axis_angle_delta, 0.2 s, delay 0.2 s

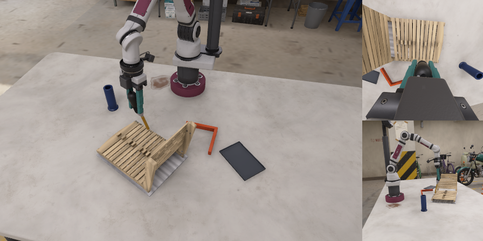R 399 -100 192, 6 -4 -100, -46 -89 1, 31. Camera 993 191 765, -69 -16 -70, -22 98 -1

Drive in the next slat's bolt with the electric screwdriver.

position: -3.3 0.4 0.2; rotation: -0.45 -0.89 0.00 12.6; gripper: 0.0
